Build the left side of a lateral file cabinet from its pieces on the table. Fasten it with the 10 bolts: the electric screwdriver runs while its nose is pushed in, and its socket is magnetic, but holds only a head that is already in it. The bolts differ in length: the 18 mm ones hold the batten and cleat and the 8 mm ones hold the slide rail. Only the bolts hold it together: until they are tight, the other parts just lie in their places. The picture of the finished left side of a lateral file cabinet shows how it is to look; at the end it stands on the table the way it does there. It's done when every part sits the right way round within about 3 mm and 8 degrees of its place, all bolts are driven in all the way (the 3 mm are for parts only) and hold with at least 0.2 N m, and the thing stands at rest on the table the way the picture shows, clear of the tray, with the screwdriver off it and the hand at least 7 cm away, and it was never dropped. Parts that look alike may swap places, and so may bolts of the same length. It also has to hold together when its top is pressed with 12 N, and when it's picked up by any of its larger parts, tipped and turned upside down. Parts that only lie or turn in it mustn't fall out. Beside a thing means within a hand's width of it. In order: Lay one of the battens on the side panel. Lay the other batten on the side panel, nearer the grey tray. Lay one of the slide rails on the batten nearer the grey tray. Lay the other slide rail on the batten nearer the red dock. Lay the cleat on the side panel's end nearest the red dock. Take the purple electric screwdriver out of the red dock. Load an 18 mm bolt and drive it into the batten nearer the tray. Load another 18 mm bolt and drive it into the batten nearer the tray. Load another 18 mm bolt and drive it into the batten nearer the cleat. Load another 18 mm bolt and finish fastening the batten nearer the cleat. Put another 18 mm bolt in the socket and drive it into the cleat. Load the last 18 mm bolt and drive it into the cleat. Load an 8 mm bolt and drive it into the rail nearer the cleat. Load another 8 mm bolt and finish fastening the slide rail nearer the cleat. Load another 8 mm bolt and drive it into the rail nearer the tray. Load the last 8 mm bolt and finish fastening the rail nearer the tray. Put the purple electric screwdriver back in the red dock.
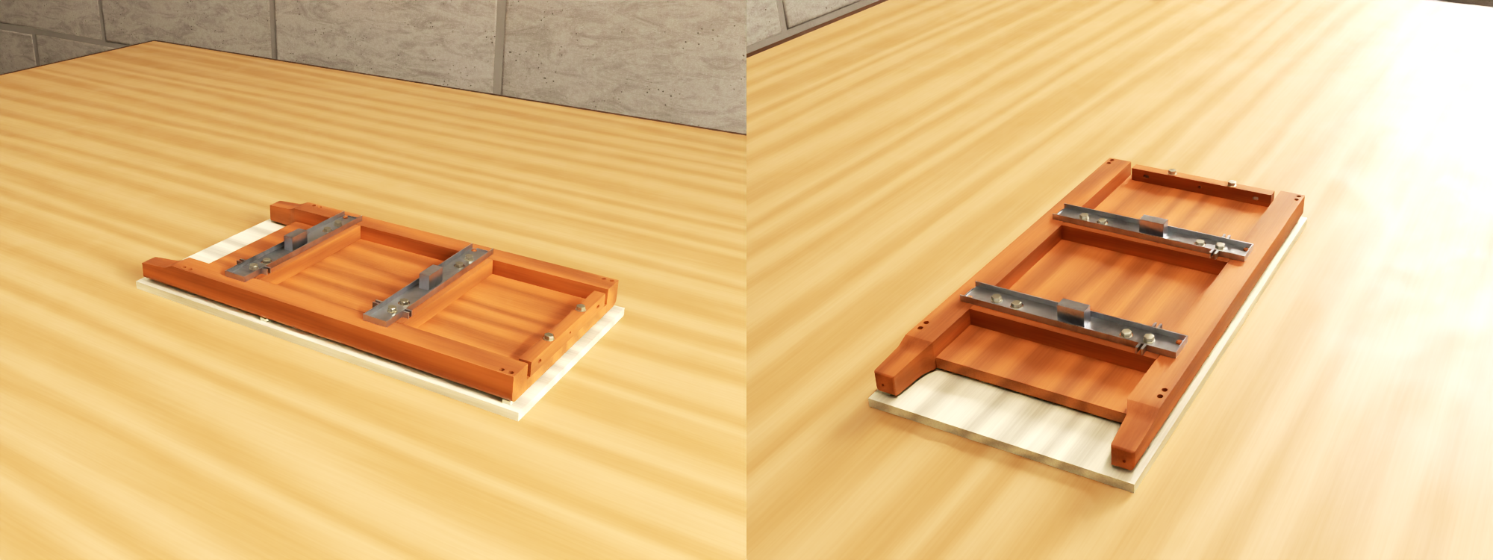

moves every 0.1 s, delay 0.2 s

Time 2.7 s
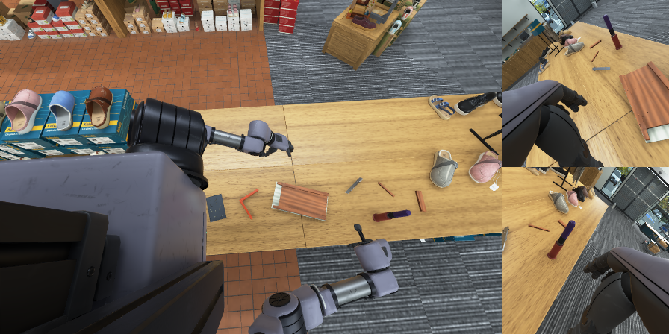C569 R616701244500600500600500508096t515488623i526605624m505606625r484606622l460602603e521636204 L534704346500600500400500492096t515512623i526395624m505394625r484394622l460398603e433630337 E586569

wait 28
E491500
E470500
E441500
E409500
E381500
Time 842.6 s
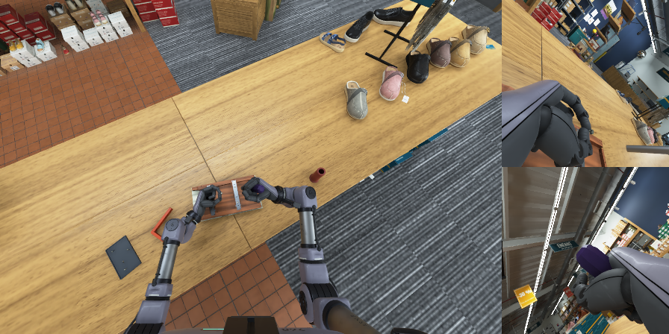C569 R490651279417481448462452579000t535564603i521539566m505538566r489534562l474531559e546655207 L465699295593513533535486407000t514458608i521451609m505455564r488457557l472460551e430652185 E500569

Ri499506493m502509491r502508492l500509488 L459499488
Ri499506493m502509491r502508492l500509488 L459499488
Ri499506493m502509491r502508492l500509488 L459500488
Ri499506493m502509491r502508492l500509488 L460499489
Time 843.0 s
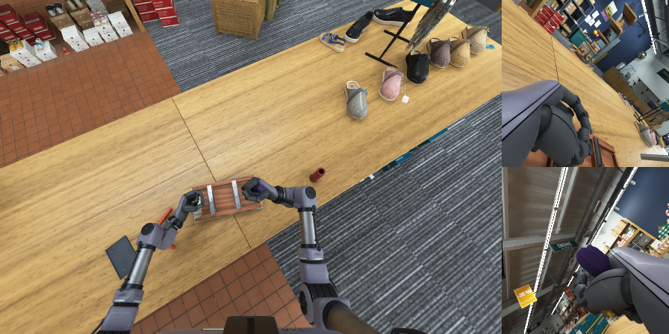C569 R492649278417481448462452579000t535564603i521539566m505538566r489534562l474531559e547653207 L449697290594513533534486407000t514458608i521451609m505455564r488457557l472460551e412645183 E500569

Ri499506493m502509491r502508492l500509488 L459498489
Ri499506493m502509491r502508492l500509488 L459499490
Ri499506493m502509491r502508492l500509488 L459500490
Ri499506493m502509491r502508492l500509488 L459500489
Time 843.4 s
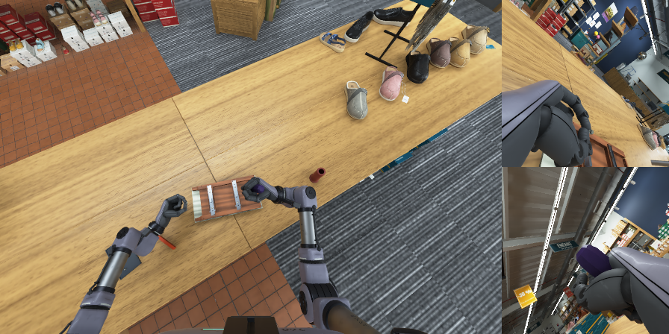C568 R490651279417481448462452579000t535564603i521539566m505538566r489534562l474531559e546655207 L429698284593513534535486407000t514458608i521451609m505455564r488457557l472460551e396639184 E500569

Ri499506493m502509491r502508492l500509488 L459499487
Ri499506493m502509491r502508492l500509488 L460499486
Ri499506493m502509491r502508492l500509488 L460500486
Ri499506493m502509491r502508492l500509488 L459499487
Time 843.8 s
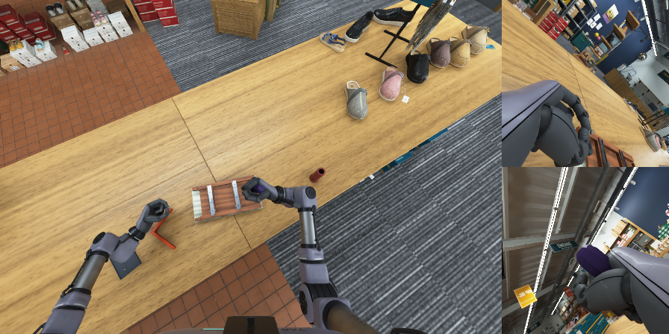C568 R490651279417481448462452579000t535564603i521539566m505538566r489534562l474531559e546655207 L411698279593513533535486407000t514458608i521451609m505455564r488457557l472460551e387632186 E500569

Ri499506493m502509491r502508492l500509488 L458498488r500501501
Ri499506493m502509491r502508492l500509488 L465498490
Ri499506493m502509491r502508492l500509488 L475499492l500501501
Ri499506493m502509491r502508492l500509488 L486500495
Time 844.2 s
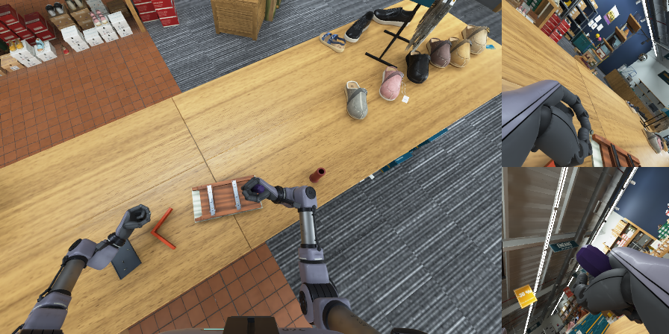C569 R490651279417481448462452579000t535564603i521539566m505538566r489534562l474531559e546655207 L393697274593513534535486407000t514458608i521451609m505455564r488458557l472460551e381628190 E500569

Ri499506493m502509491r502508492l500509488 L495500498
Ri499506493m502509491r502508492l500509488
Ri499506493m502509491r502508492l500509488 L500501500
Ri499506493m502509491r502508492l500509488
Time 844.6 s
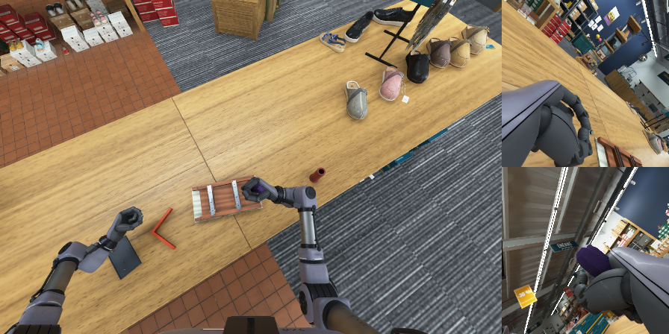C568 R490651279417480448462452579000t535564603i521539566m505538566r489534562l474531559e546655207 L387697272593513534535486407000t514458608i521451609m505455564r488458557l472461552e380627193 E500569

Ri499506493m502509491r502508492l500509487 L500500500
Ri499506493m502509491r502508492l500509487
Ri499506493m502509491r502508492l500509488
Ri499506493m502509491r502508492l500509488
Ri499506493m502509491r502508492l500509488 B499501503
Ri499506493m502509492r502508492l500509488 B497506515
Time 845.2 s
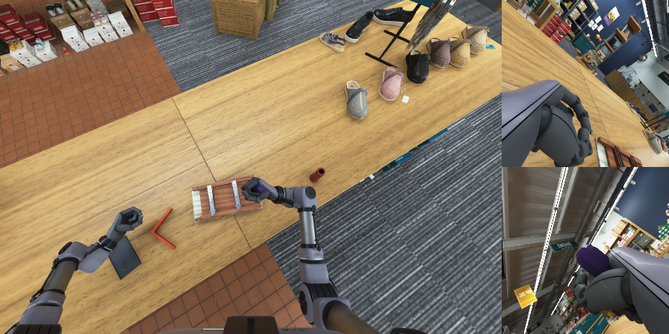C569 R490651279417480448462452579000t535564603i521539566m505538566r489534562l474531559e546655207 L387697272593512533535486407000t514458608i521451609m505455564r488458557l472461552e380627193 E500569

Ri499506493m502509492r502508492l500509488 B494514532
Ri499506493m502509492r502508492l500509488 B491521548
Ri499506493m502509491r502508492l500509488 B488525558
Ri499506493m502509491r502508492l500509488 B487525561
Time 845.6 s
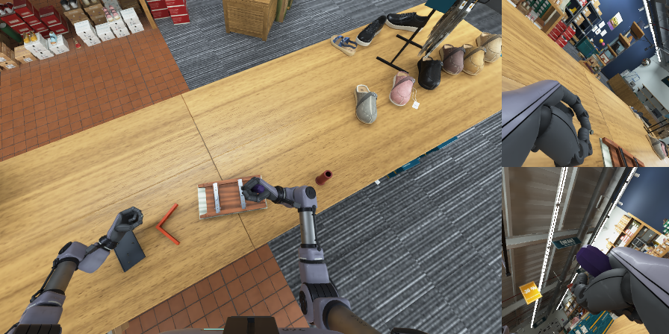C568 R486652279418481445459452578000t535564603i521539566m505538566r489534562l474531559e545657209 L384699270592512536538486408000t514458608i521451609m505455564r488458557l472461552e379629193 E500569

Ri499506493m502509491r502508492l500509488 B488523556
Ri499506493m502509491r502508492l500509488 B492518542
Ri499506493m502509492r502508492l500509488 B495511526
Ri499506493m502509492r502508492l500509488
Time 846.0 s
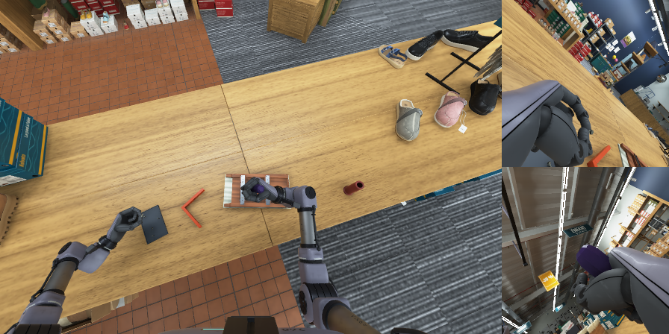C569 R489647277418480446460452578000t535564603i521539566m505538566r489534562l474531559e548651207 L386693268593513535537486408000t514458608i521451609m505455564r488458557l472461552e382623192 E500569

Ri499506493m502509492r502508492l500509488
Ri499506493m502509491r502508492l500509488
Ri499506493m502509491r502508491l500509488
Ri499506493m502509491r502508491l500509488
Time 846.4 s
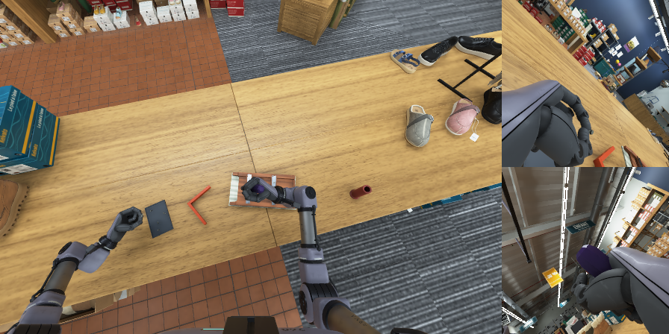C569 R493647280417480447461452579000t535564603i521539566m505538566r489534562l474531559e549651209 L390693272593512534536486408000t514458608i521451609m505455564r488458557l472461552e383623193 E500569

Ri499506493m502509492r502508492l500509488
Ri499506493m502509492r502508492l500509488
Ri499506493m502509492r502508492l500509488
Ri499506493m502509491r502508492l500509488
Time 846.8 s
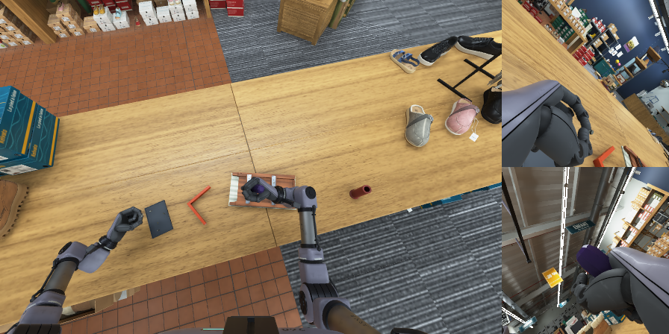C569 R492649278417480447461452579000t535564603i521539566m505538566r489534562l474531559e549653207 L390696270593512534536486408000t514458608i521451609m505455564r488458557l472461552e383626191 E500569

Ri499506493m502509491r502508492l500509488
Ri499506493m502509491r502508492l500509488
Ri499506493m502509492r502508492l500509488
Ri499506493m502509492r502508492l500509488
Ri499506493m502509492r502508492l500509488
Ri499506493m502509492r502508492l500509488
Ri499506493m502509491r502508492l500509488
Ri499506493m502509491r502508492l500509488
Ri499506493m502509491r502508492l500509488 L500504501
Ri499506493m502509492r502508492l500509488 L501512501
Ri499506493m502509492r502508492l500509488 L502519502
Ri499507493m502509492r502508492l500509488 L502523503500501500500
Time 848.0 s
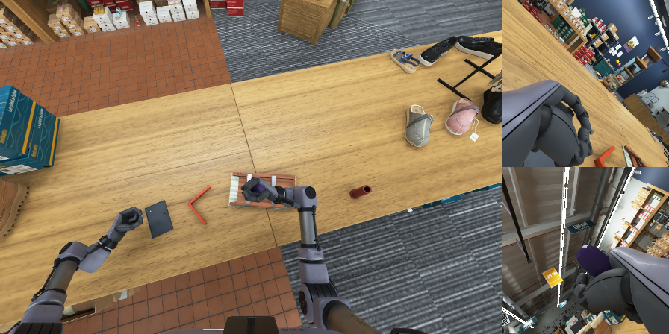C569 R492649278417480447461452579000t535564603i521539566m505538566r489534562l474531559e549653207 L390697270593513534536486408000t514458608i521451609m505455564r488458557l472461552e383626192 E500569

Ri499507493m502509492r502508492l500509488 L502521503500502504500
Ri499506493m502509491r502508492l500509488 L501515502499503510500
Ri499506493m502509491r502508492l500509488 L500511500498504516500
Ri499506493m502509491r502508492l500509488 L499509500498505517500
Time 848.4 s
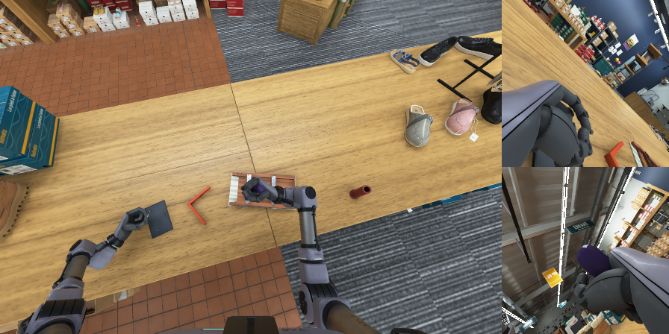C569 R492649278417480447461452579000t535564603i521539566m505538566r489534562l474531559e549653207 L391706271593516532534488407000t514458608i521451609m505455564r488458557l472461552e389633201 E500569

Ri499506493m502509492r502508492l500509488 L500508501498505517500
Ri499506493m502509492r502508492l500509488 L500507501499504517500
Ri499507493m502509492r502508492l500509488 L500507500498504517500
Ri499507493m502509491r502508492l500510488 L500508500498505517500
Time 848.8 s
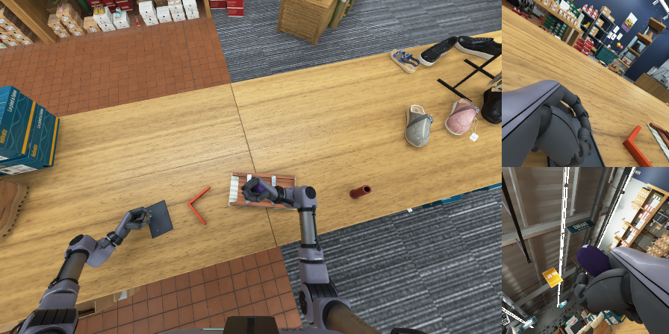C569 R492649278417480447461452579000t535564603i521539566m505538566r489534562l474531559e549653207 L391711271588540525530493405000t514458608i521451609m505455564r488458557l472461552e387630197 E500569

Ri499506493m502509491r502508492l500510488 L500508501498505517500
Ri499506493m502509491r502508492l500509488 L501508501498504517500
Ri499506493m502509492r502508492l500509488 L502508500498504517500
Ri499506493m502509492r502508492l500510488 L501508500499505517500
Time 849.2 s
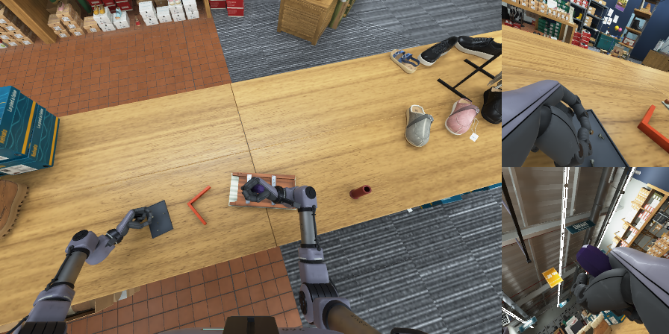C569 R492649278417480447461452579000t535564603i521539566m505538566r489534562l474531559e549653207 L390715271577561518525497403000t514458608i521451609m505455564r488458557l472461552e384627192 E500569

Ri499507493m502509492r502508492l500510488 L501507501499505517500
Ri499507493m502509491r502508492l500510488 L501506501498504517500i500504497
Ri499506493m502509491r502508492l500510488 L502504500498504517500
Ri499506493m502509491r502508492l500510488 L502501500499505517500
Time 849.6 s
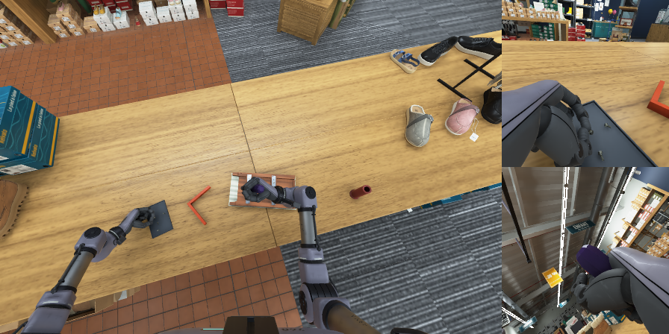C569 R492649278417480447461452579000t535564603i521539566m505538566r489534562l474531559e549653207 L390719271560579511518500402000t514458608i521451609m505455564r488458557l472461552e384626187 E500569

Ri499506493m502509492r502508492l500510488 L502500501499505517500i500505497
Ri499506493m502509492r502508492l500510488 L502500502499505517500
Ri499507493m502509492r502508492l500510488 L502500501499504518500
Ri499507493m502509491r502508492l500510488 L501500501498504518500
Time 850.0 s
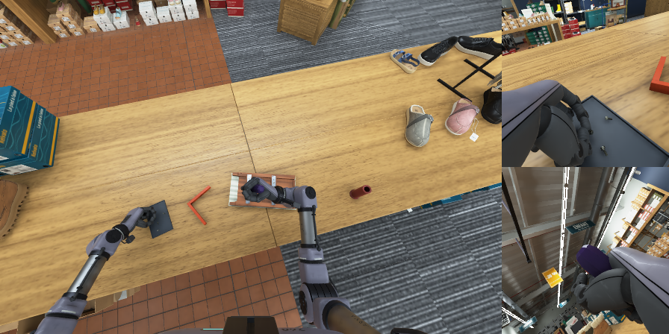C569 R492649278417480447461452579000t535564603i521539566m505538566r489534562l474531559e549653207 L390720271539592506511501401000t514457608i521451609m505455564r488458557l472461552e387627181 E500569

Ri499506493m502509491r502508492l500510488 L501500500498504517500t502495498
Ri499506493m502509491r502508492l500510488 L501500501499505517500
Ri499506493m502509492r502508492l500510488 L501502500499505516500i500504498m500500501
Ri499506493m502509492r502508492l500510488 L502504500499503512500t502496498r500500501l500500501
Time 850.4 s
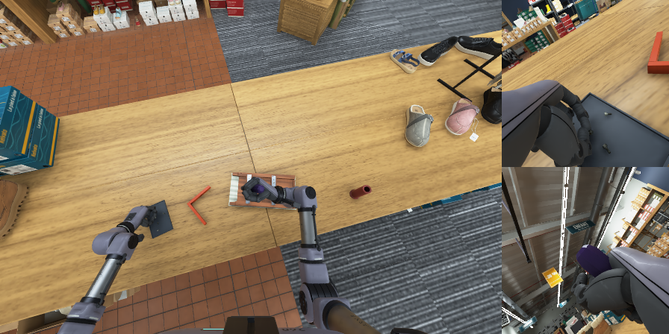C569 R492649278417480447461452579000t535564603i521539566m505538566r489534562l474531559e549653207 L389720271515599502504501400000t514457608i521451609m505455564r488458557l472461552e395632177 E500569

Ri499507493m502509492r502508492l500510488 L501505500499502507500i500503498m500501502r500500502
Ri499507493m502509491r502508492l500510488 L500505500t502497498m500501503r500501502l500501502
Ri499506493m502509491r502508492l500510488 L499503500i500502498r500501502
Ri499506493m502509491r502508492l500510488 Lt501501499i500498499m500500504r500501503l500501503
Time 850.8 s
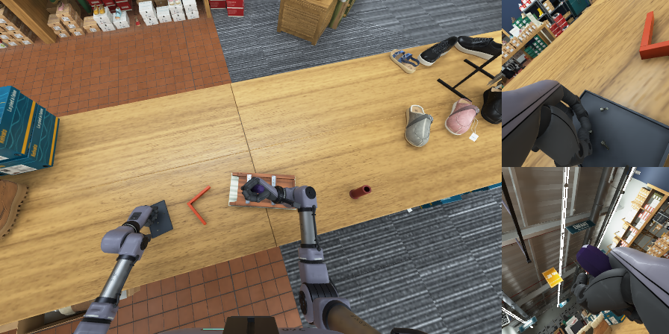C569 R492649278417480447461452579000t535564603i521539566m505538566r489534562l474531559e549653207 L389722271501600500499500400000t514457608i521451609m505456566r488458559l472461553e401636176 E500569

Ri499506493m502509492r502508492l500510488 Lt501505500i500494500m500500506r500501505l500501504
Ri499506493m502509492r502509492l500510488 Lt501507501i501492501m500500506r500501505l500501505
Ri499507493m502509492r502509492l500510489 Lt501506501r500500504
Ri499506493m502509491r502508492l500510489 Lr500500502
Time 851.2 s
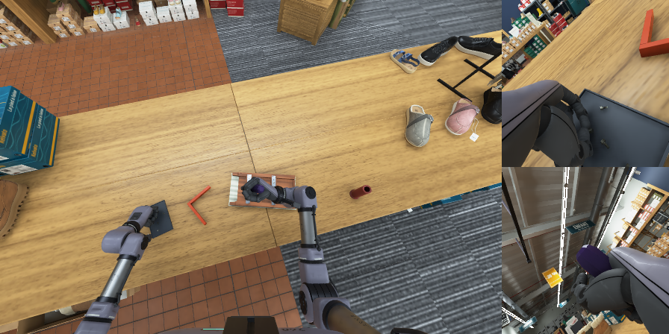C569 R492649278417480447461452579000t535564603i521539566m505538566r489534562l474531559e549653207 L389722271500600500499500400000t515460608i521447609m505456572r489460563l473462557e402637176 E500569

Ri499506493m502509491r502508492l500509488
Ri499506493m502509491r502508492l500509488
Ri499506493m502509491r502508492l500509488
Ri499506493m502509491r502508492l500509488
Ri499506493m502509491r502508492l500509488 L499497500
Ri499506493m502509491r502508492l500509488 L498489500
Ri499506493m502509491r502508492l500509488 L496485500
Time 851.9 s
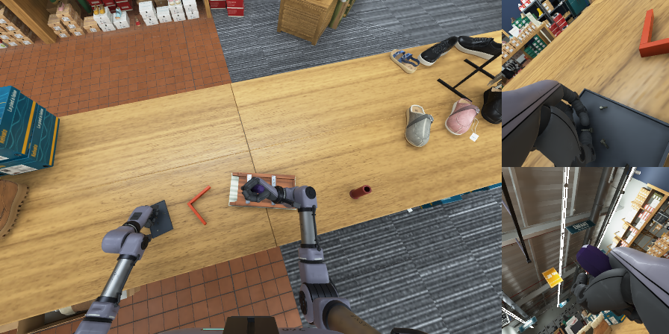C569 R492649278417480447461452579000t535564603i521539566m505538566r489534562l474531559e549653207 L389722271501600500499500400000t516464609i522442610m505456574r489460566l473463560e402637176 E500569

Ri499506493m502509491r502508492l500509488 L495486499
Ri499506493m502509491r502508492l500509488 L495490499
Ri499506493m502509491r502508492l500509488 L497494500
Ri499506493m502509491r502508492l500509488 L499497500
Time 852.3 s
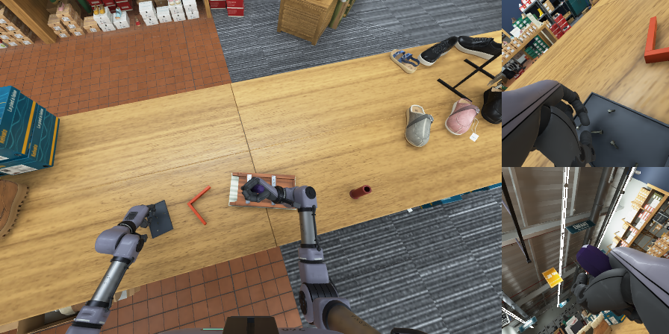C569 R492649278417480447461452579000t535564603i521539566m505538566r489534562l474531559e549653207 L388716271500600500499500400000t516464609i522442610m505456574r489460566l473463560e398633175 E500569

Ri499506493m502509491r502508492l500509488
Ri499506493m502509491r502508492l500509488
Ri499506493m502509491r502508492l500509488
Ri499506493m502509491r502508492l500509488
Ri499506493m502509491r502508492l500509488
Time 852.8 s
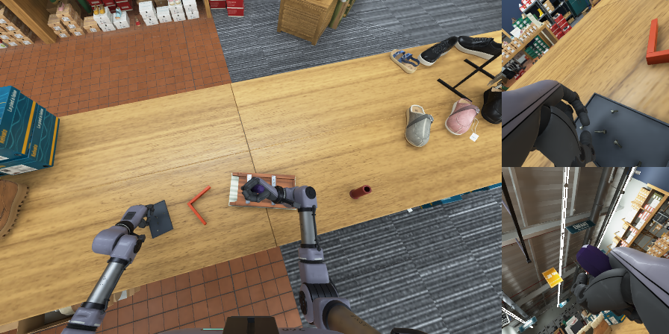C569 R492649278417480447461452579000t535564603i521539566m505538566r489534562l474531559e549653207 L387715271501600500499500400000t516464609i522442610m505456574r489460566l473463560e396631174 E500569

Ri499506493m502509491r502508492l500509488
Ri499506493m502509491r502508492l500509488
Ri499506493m502509491r502508492l500509487
Ri499506493m502509491r502508492l500509487
Ri499506493m502509491r502508492l500509488
Ri499506493m502509492r502508492l500509488
Ri499506493m502509492r502508492l500509488
Ri499506493m502509492r502508492l500509488
Ri499506493m502509491r502508492l500509488
Ri499506493m502509491r502508492l500509488
Ri499506493m502509491r502508492l500509488
Ri499506493m502509491r502508491l500509488
Ri499506493m502509491r502508491l500509488
Ri499506493m502509492r502508492l500509488
Ri499506493m502509492r502508492l500509488
Ri499506493m502509492r502508492l500509488
Ri499506493m502509491r502508492l500509488
Ri499506493m502509491r502508492l500509488
Ri499506493m502509491r502508492l500509488
Ri499506493m502509492r502508492l500509488
Ri499506493m502509492r502508492l500509488
Ri499506493m502509492r502508492l500509488
Ri499506493m502509491r502508492l500509488
Ri499506493m502509491r502508492l500509488
Ri499506493m502509491r502508492l500509488
Ri499506493m502509492r502508492l500509488
Ri499506493m502509492r502508492l500509488
Ri499506493m502509492r502508492l500509488
Ri499506493m502509491r502508492l500509488
Ri499506493m502509491r502508492l500509488
R500497506i499506493m502509491r502508492l500509488 L495496501
R500494515i499507493m502509492r502508492l500509488 L490490501500501500500
R499493519i499507493m502509492r502508492l500509488 L493490502501507500500
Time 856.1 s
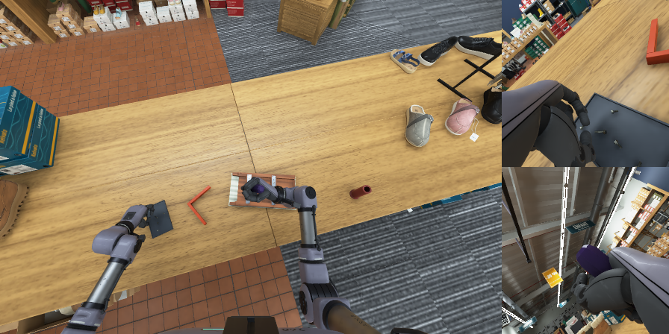C569 R492649278417480447461452579000t535564603i521539566m505538566r489534562l474531559e549653207 L387715271501600500499500400000t516464609i522442610m505456574r489460566l473463560e396631174 E500569

R499493517500500499500i499506493m502509492r502508492l500509488 L501497503500513500500
R500495511i499506493m502509491r502508492l500509488 L506505502500512500500
R501498506i499506493m502509491r502508492l500509488 L505510501500506500500
R500499502501500499500i499506493m502509491r502508492l500509488 L503509500500502500500
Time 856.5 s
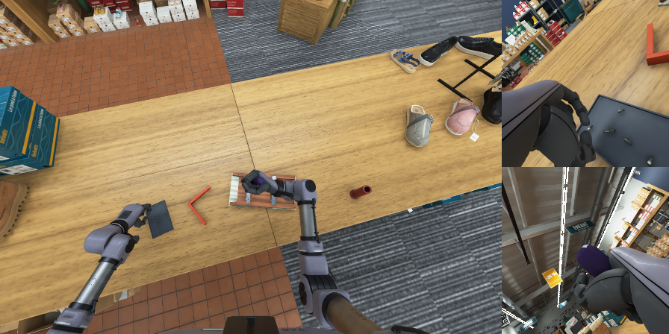C569 R492647285417480447461452579000t535564603i521539566m505538566r489534562l474531559e549653213 L385712271500600500489500401000t516464609i522442610m505456574r489460566l473463560e390627175 E500569

Ri499506493m502509491r502508492l500509488 L501505500
Ri499507493m502509492r502508492l500509488
Ri499507493m502509492r502508492l500509488
Ri499506493m502509492r502508492l500509488 L500500500
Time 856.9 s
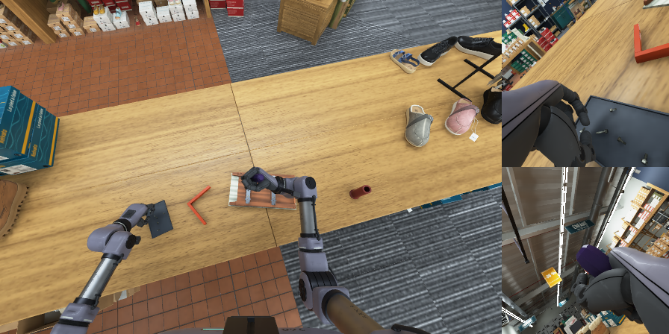C569 R492646286417481447461452578000t535564603i521539566m505538566r489534562l474531559e549653215 L386716272500600500483500401000t516464609i522442610m505456574r489460566l473463560e392630177 E500569

Ri499506493m502509491r502508492l500509488
Ri499506493m502509491r502508492l500509488
Ri499506493m502509491r502508492l500509488
Ri499506493m502509492r502508492l500509488
Ri499507493m502509492r502508492l500509488
Ri499507493m502509492r502508492l500509488
Ri499506493m502509491r502508492l500509488
Ri499506493m502509491r502508492l500509488
Ri499506493m502509491r502508492l500509488
Ri499506493m502509491r502508492l500509488
Ri499506493m502509492r502508492l500509488
Ri499507493m502509492r502508492l500509488
Ri499507493m502509492r502508492l500509488
Ri499506493m502509491r502508492l500509488
Ri499506493m502509491r502508492l500509488
Ri499506493m502509491r502508492l500509488
Ri499506493m502509491r502508492l500509488
Ri499506493m502509492r502508492l500509488
Ri499507493m502509492r502508492l500509488
Ri499507493m502509492r502508492l500509488
Ri499506493m502509491r502508492l500509488
Ri499506493m502509491r502508492l500509488
Ri499506493m502509491r502508492l500509488
Ri499506493m502509492r502508492l500509488
Ri499506493m502509492r502508492l500509488
Ri499507493m502509492r502508492l500509488
Ri499506493m502509491r502508492l500509488
Ri499506493m502509491r502508492l500509488
Ri499506493m502509491r502508492l500509488
Ri499506493m502509491r502508492l500509488
Ri499507493m502509492r502508492l500509488 L503505500
Ri499507493m502509492r502508492l500509488 L507513500
Ri499506493m502509492r502508492l500510488 L508517500
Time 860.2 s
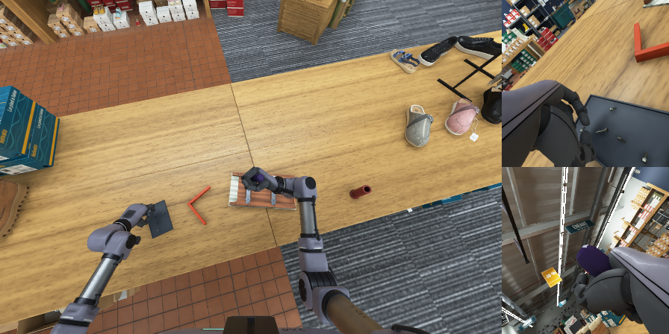C569 R492646286417481447461452579000t535564603i521539566m505538566r489534562l474531559e549653214 L386716272500600500484500401000t516464609i522442610m505456574r489460566l473463560e392630177 E500569

Ri499506493m502509491r502508492l500509488 L505514500
Ri499506493m502509491r502508492l500509488 L501508501
Ri499506493m502509491r502508492l500509488 L500504501
Ri499506493m502509491r502508492l500510488 L500502500
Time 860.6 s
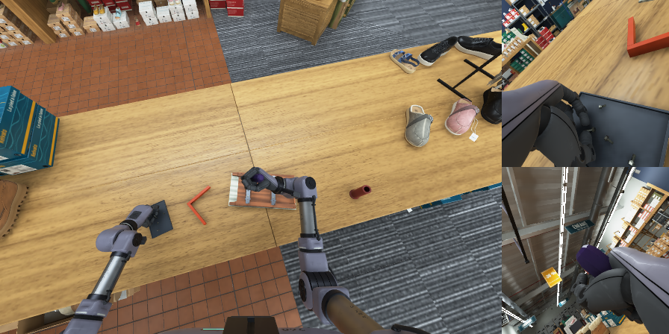C569 R492646286417481447461452579000t535564603i521539566m505538566r489534562l474531559e549653214 L389722272500600500484500401000t516464609i522442610m505456574r489460566l473463560e397634178 E500569

Ri499507493m502509492r502508492l500510488
Ri499507493m502509492r502508492l500510488 Lt500498500i500502500
Ri499506493m502509492r502508492l500510488 Lt500495500i500505500
Ri499506493m502509491r502508492l500509488
Ri499506493m502509491r502508492l500509488 Li500504500
Ri499506493m502509491r502508492l500510488 Lt500497501i500504501
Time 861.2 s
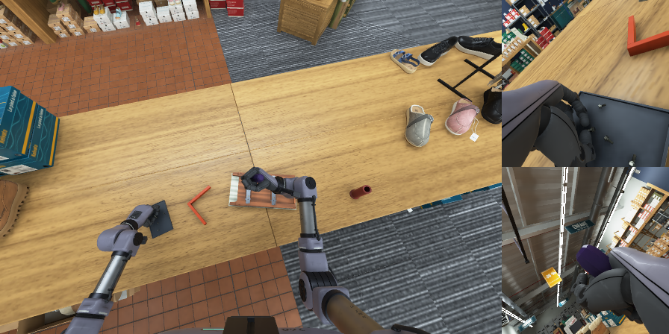C569 R492646286417481447461452579000t535564603i521539566m505538566r489534562l474531559e549653214 L389722272500600500484500401000t516462608i522444609m505456574r489460566l473463560e398635179 E500569

Ri499506493m502509491r502508492l500510488 L500500499t500501500i500501500
Ri499506493m502509492r502508492l500510488 Lt500499498i500502498m500500499r500500499l500500499
Ri499507493m502509492r502508492l500510488 L500499499t501498498i500503497m500500497r500500497l500500497
Ri499507493m502509492r502508492l500510488 L500496500t501496498i500504498
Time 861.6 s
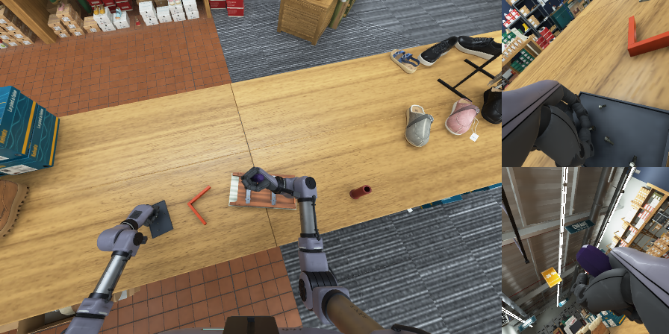C569 R492646286417481447461452578000t535564603i521539566m505538566r489534562l474531559e549653214 L389722272500600500484501401000t516460609i521448610m505456574r489460566l473463560e398635178 E500569

Ri499506493m502509491r502508492l500510488 L500492500t501495499m500500497r500500497
Ri499506493m502509491r502508492l500510488 L500490500t501497499m500500497r500500497l500500498
Ri499506493m502509491r502508492l500510488 Lm500500497
Ri499506493m502509491r502508492l500510488 L500498500m500500497r500499498l500499498
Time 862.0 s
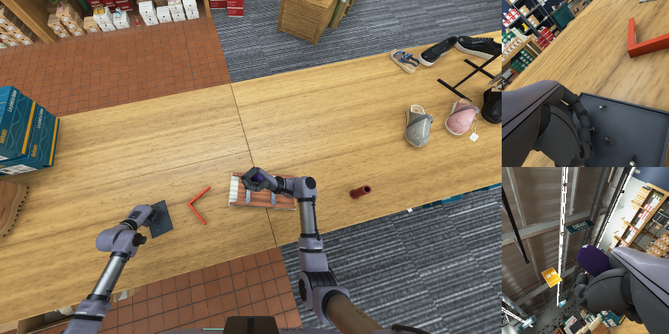C569 R492644288417481447460452578000t535564603i521539566m505538566r489534562l474531559e549651217 L389718274500600500484500401000t516460608i521449609m505456571r489460563l473463557e397631180 E500569

Ri499506493m502509491r502508492l500510488
Ri499506493m502509492r502508492l500510488
Ri499506493m502509492r502508492l500510488
Ri499507493m502509492r502508492l500510488
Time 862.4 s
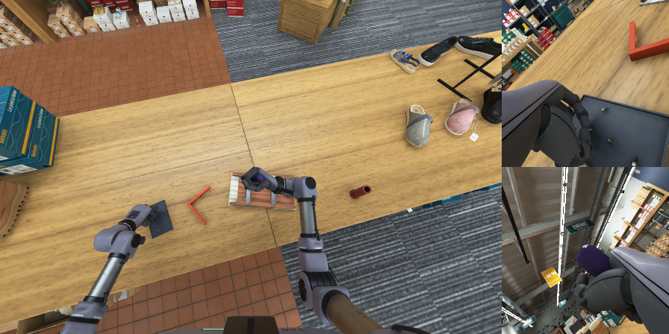C569 R492646286417481447461452579000t535564603i521539566m505538566r489534562l474531559e549653214 L389719271500600500484500401000t516459608i521449609m505456567r488459560l473462555e396633177 E500569

Ri499506493m502509491r502508492l500510488
Ri499506493m502509491r502508492l500510488 L503497501
Ri499506493m502509491r502508492l500510488 L511490504499499498500
Ri499506493m502509491r502508492l500510488 L521484508498497494500t501497499
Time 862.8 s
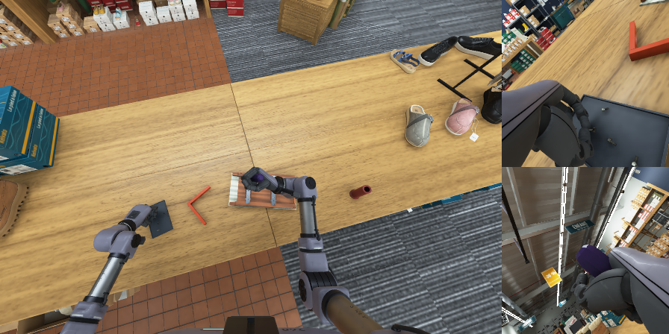C569 R492646286417481447461452579000t535564603i521539566m505538566r489534562l474531559e549653214 L389719271500600500484500401000t516459608i521449609m505456567r488459560l473462555e396633177 E500569

Ri499506493m502509492r502508492l500510488 L532482513497494487500
Ri499507493m502509492r502508492l500510489 L540483517496491481500
Ri499507493m502509492r502508492l500510489 L543485519495490478500
Ri499506493m502509491r502508492l500509488 L543486520496491478500
